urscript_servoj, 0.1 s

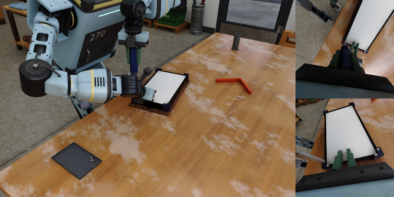R joints 94 50 -86 103 -62 50 -69, 454 -104 48, -14 76 -64, 98 18 0, 15. L joints 129 -7 -89 88 100 -91 27, 394 -125 205, -1 -1 -100, 92 38 -1, 30. Torso joints 379. Base. Camera 1008 -854 645, -50 67 -55, 80 60 0
servoj([1.6398, 0.8707, -1.5016, 1.7898, -1.0891, 0.8677, -1.1959]) # right
rq_move(221) # right
servoj([2.2432, -0.1137, -1.5459, 1.5324, 1.7472, -1.5822, 0.4689]) # left
rq_move(186) # left
set_torso([0.379])
set_base([0.000, 0.000, 0.0000])

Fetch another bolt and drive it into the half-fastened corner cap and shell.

servoj([1.6381, 0.8691, -1.5045, 1.7865, -1.0928, 0.8674, -1.1966]) # right
servoj([2.2378, -0.1132, -1.5501, 1.5328, 1.7425, -1.5762, 0.4662]) # left
rq_move(255) # left
